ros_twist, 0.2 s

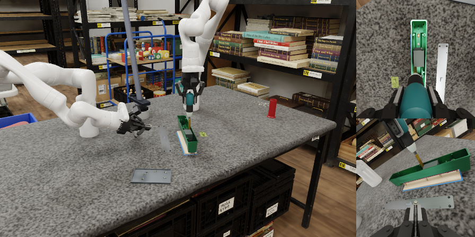R 380 -187 117, -1 92 -39, 84 -20 -50, 2. L 434 13 220, 0 0 -100, -47 -88 0, 37. Camera 1412 -773 628, -75 55 -37, 59 81 1

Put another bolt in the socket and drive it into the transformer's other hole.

right_twist: {linear: {x: -0.114, y: 0.053, z: -0.050}, angular: {x: 0.36, y: -0.77, z: 1.05}}
right_gripper: {position: 0.000}
left_twist: {linear: {x: 0.000, y: 0.000, z: 0.000}, angular: {x: 0.00, y: 0.00, z: 0.00}}
left_gripper: {position: 0.027}
